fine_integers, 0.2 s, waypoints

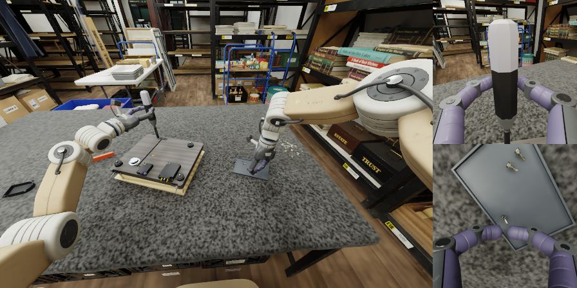R 501 -204 783, -4 9 -100, 53 -84 -10, 6, tips 0 -11 130, 0 11 131. L 718 244 979, 90 -43 -2, -43 -90 1, 25, tips 0 21 145, 0 -20 146. Base. Head -4 39. Camera 122 -6 1255, 77 -6 -63, -8 -100 0
50083,-20379,78258,-29246,-8446,133,556,0,-1120,13029,0,1096,13074,71836,24390,97858,19914,-4306,19547,2515,0,2143,14511,0,-2032,14592,0,0,0,-764,6820

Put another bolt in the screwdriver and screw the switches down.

50073,-20373,78265,-29233,-8452,126,561,0,-1073,12986,0,1116,13084,71796,24359,97625,19956,-4323,19496,1002,0,-823,13037,0,2289,12075,-4,-10,0,-791,6827
